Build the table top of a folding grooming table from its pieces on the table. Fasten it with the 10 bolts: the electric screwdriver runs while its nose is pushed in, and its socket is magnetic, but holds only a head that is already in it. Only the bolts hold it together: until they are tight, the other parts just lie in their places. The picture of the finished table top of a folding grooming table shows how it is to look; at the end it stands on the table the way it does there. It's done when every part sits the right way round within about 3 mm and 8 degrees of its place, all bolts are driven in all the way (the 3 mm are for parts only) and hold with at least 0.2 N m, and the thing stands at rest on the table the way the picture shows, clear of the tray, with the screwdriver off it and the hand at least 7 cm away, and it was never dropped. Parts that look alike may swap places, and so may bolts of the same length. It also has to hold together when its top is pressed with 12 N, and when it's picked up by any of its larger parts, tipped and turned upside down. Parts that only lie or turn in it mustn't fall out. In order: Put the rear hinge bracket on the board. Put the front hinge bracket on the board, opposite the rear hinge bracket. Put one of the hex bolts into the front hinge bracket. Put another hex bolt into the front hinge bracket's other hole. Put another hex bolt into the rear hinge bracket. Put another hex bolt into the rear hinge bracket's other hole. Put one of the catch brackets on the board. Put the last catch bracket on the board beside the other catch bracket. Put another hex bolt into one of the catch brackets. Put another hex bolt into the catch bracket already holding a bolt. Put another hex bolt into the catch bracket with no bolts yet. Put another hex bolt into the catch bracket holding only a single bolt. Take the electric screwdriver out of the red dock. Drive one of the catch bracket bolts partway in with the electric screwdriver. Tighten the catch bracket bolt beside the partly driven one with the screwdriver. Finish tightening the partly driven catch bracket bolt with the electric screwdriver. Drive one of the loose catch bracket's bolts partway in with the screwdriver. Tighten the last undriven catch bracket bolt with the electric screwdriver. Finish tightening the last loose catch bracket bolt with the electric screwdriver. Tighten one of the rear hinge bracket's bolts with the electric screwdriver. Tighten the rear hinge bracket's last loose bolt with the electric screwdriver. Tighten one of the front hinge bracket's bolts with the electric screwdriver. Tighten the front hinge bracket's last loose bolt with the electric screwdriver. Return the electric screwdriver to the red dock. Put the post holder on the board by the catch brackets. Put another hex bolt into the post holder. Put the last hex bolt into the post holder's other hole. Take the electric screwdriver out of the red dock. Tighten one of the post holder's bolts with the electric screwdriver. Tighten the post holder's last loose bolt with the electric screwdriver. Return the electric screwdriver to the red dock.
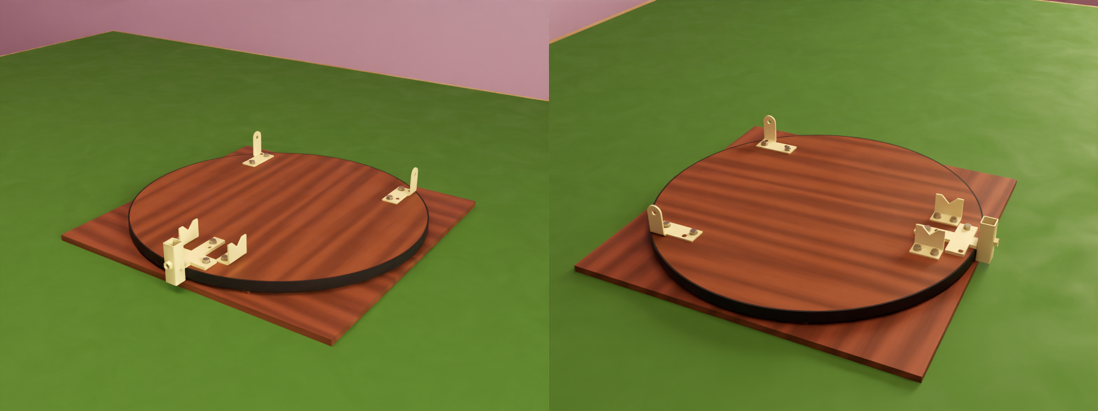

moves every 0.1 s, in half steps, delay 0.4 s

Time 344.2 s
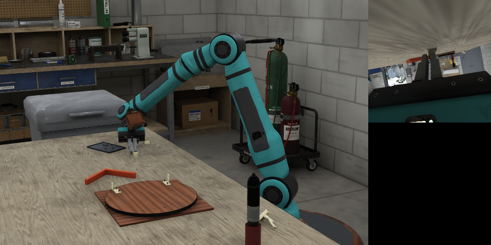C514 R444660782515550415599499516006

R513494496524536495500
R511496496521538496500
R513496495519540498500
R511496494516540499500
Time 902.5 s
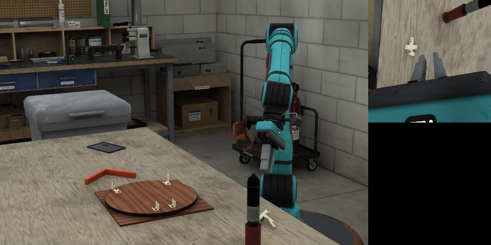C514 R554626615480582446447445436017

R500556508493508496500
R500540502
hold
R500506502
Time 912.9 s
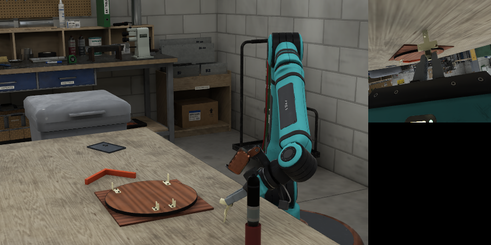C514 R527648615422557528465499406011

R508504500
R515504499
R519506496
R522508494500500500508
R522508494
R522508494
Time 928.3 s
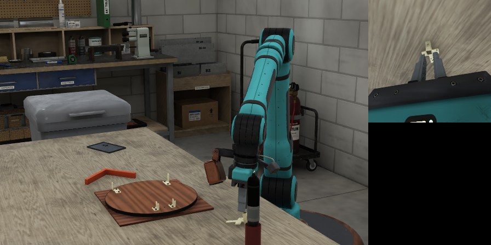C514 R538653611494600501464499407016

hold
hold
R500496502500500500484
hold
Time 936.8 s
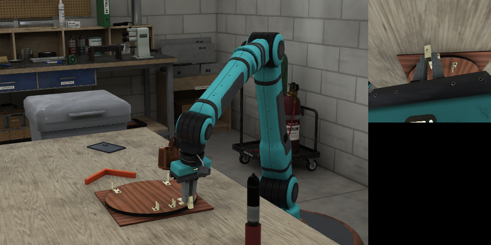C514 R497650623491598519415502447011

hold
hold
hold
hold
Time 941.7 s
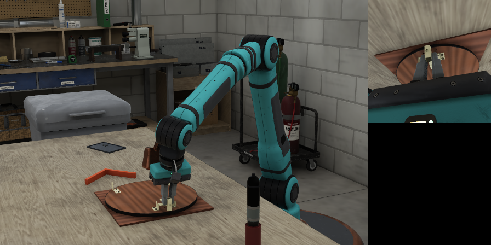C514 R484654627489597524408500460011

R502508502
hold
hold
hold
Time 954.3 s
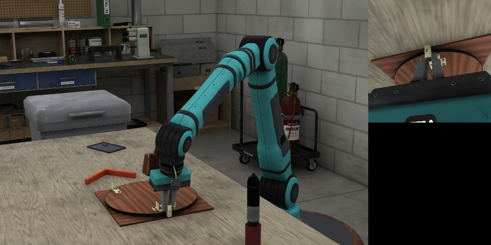C514 R484658627489597523408500460011

hold
R502482498
R505460495
R504434501498502500500
R496416518498504500500
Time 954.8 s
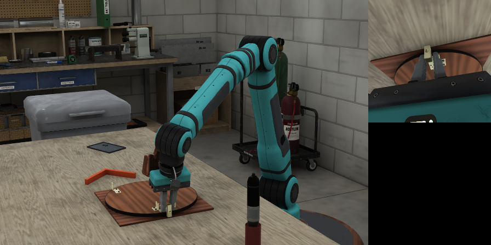C514 R484659627490597523408500460016

R482422549498508502500
R469444582498512502500
R460472606495514503500
R457490614495516503500
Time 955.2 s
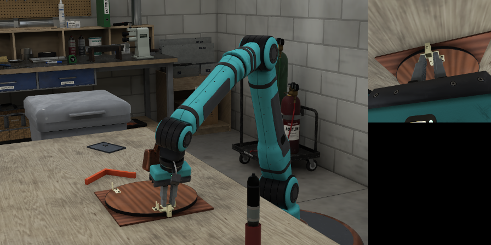C514 R484653626490597523408500460016

R456496618495516503500
R454500617495518503500
R454500617495518503500
R457500614495520503500
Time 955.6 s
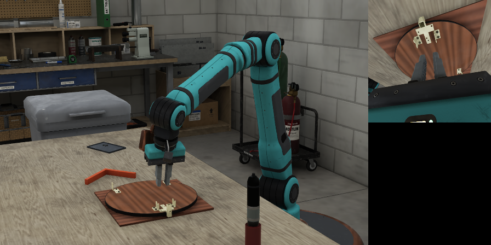C514 R479642639490597522406498467016

R459498612497520504500
R457498612497520504500
R455498611495520503500
R453498613495520503500
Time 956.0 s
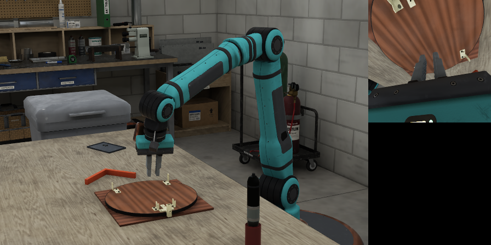C514 R471642660491598519403496478016

R452498615495522503500
R454498615496522501500
R455498613496522501500
R455498613495522503500
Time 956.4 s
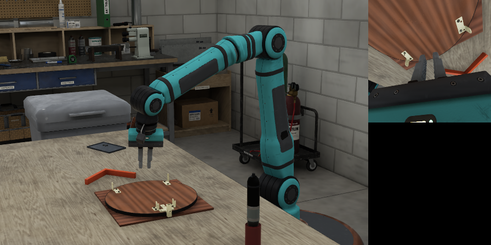C514 R463642681492598517401494490016

R455498613495522503500
R452496615495522503500
R450496614496522501500
R451498613498522502494
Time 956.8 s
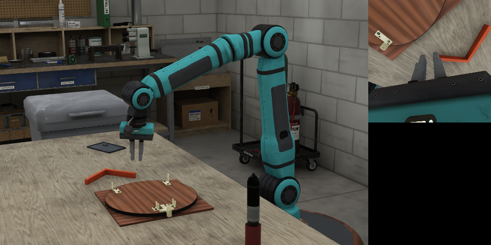C514 R454642702494599514400493505016

R453498611498524502500
R453498611496524501500
R453498613496522501500
R452498617496522501500
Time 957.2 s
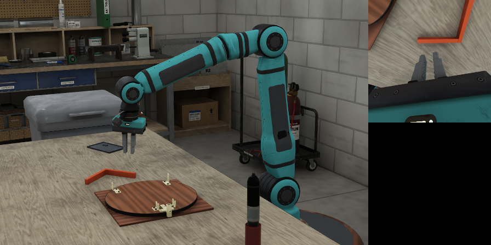C514 R445642723494599511402492519016

R452498617498522502500
R452496615498522502500
R455496611498522500500
R455496611496522499500
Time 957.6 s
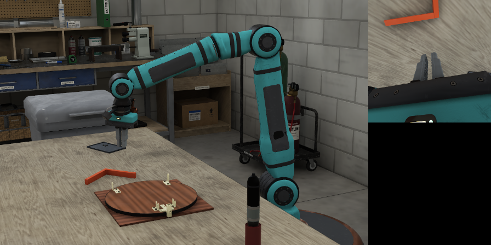C514 R436642744496600509406493534010

R455500611496520499500
R457500612498520500500
R457500612498520500500
R457500612498520500500
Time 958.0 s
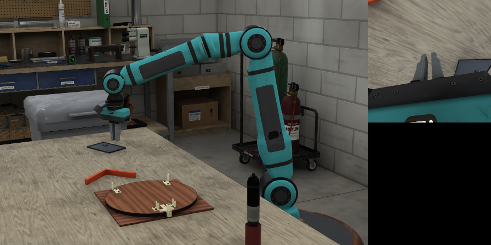C514 R428642763497600507411494545010

R457504614498520500500
R457508614498520500500
R460518608498518500500
R463528601498516500500
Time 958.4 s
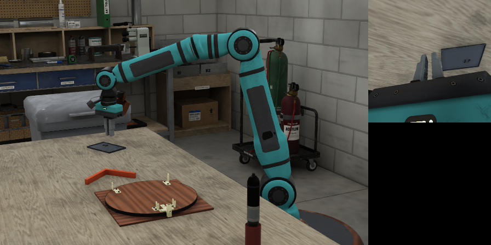C514 R419642787499600504419496558010

R470542580498514500500
R478554557498514500500
R487554534500510500500
R494546521500508500500
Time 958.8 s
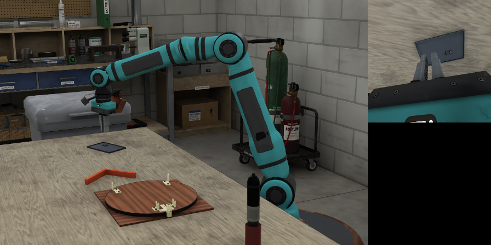C514 R412643806499600502426498567010

R498528512
R501514504
hold
hold
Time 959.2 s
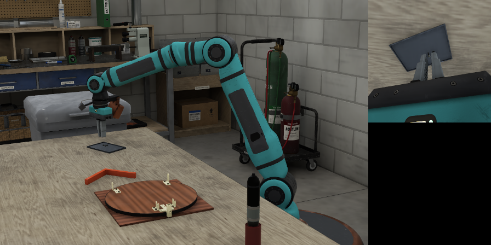C514 R406654821501600500433500574010

hold
hold
hold
hold
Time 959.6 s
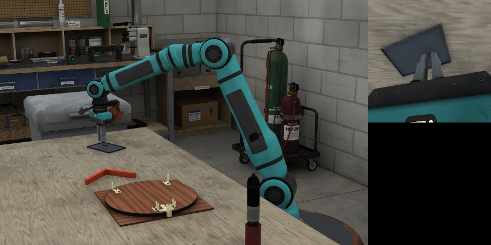C514 R405658822501600500434500575010

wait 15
R502502500
R502514500500502500500
R502522500500504500500
R502522500
R502516498500502502500
hold
hold
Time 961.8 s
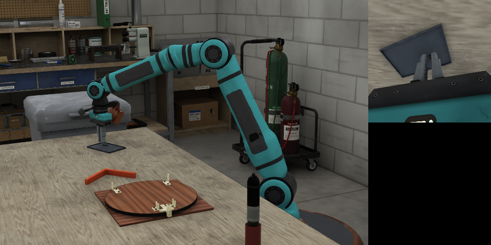C514 R405659822500600500435500576010

hold
R502496500500500500497
hold
hold
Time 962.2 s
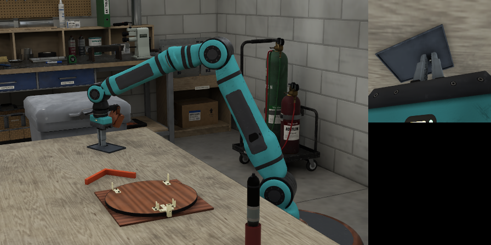C514 R405663822500600500436500577010

hold
hold
R500498498502500500496
hold
R502498498500500500500
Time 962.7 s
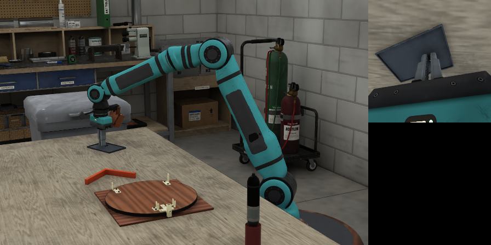C514 R405663822500600500436500577007

R502496500500500500509
hold
hold
hold
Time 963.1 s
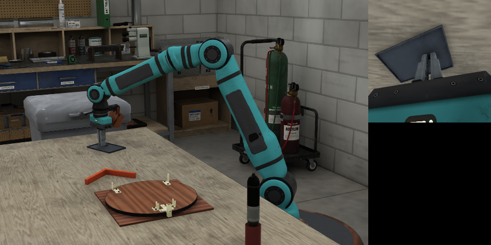C514 R405663822500600501436499577006

hold
R502498498500500500509
hold
hold
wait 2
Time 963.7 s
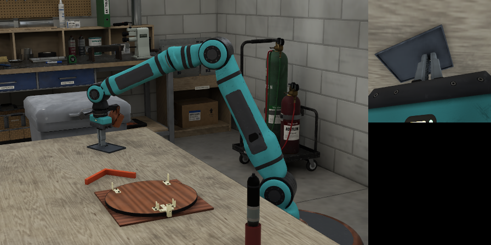C514 R405663822500600501436500577007

R502496502500502502500
R498496508500504502500
R496496509
R497498505500502500500
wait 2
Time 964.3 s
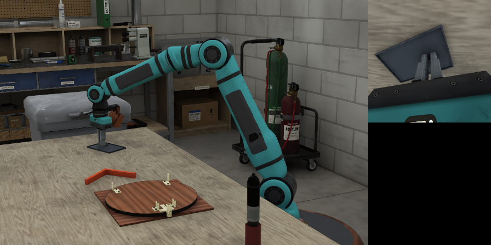C514 R405663823500600500436499577007

hold
R502496500
hold
hold
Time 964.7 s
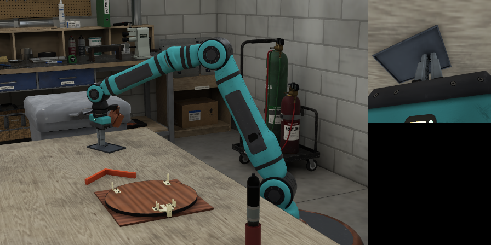C514 R404663824500600500437500578007

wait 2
R502496498500500500514
R502496498500500500503
R502498498500500500497
hold
R502498500500500500497
R502490500505500497500
R502480500510502490500
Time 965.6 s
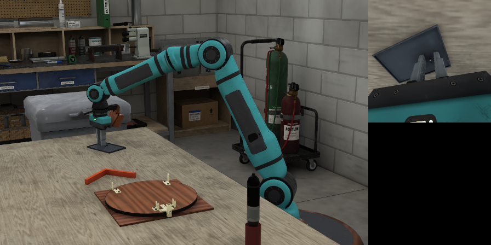C514 R404663824500600500437500578010

R502476498516502481500
R504480501520502473500
R504484501522500470500
R506486501524500470500
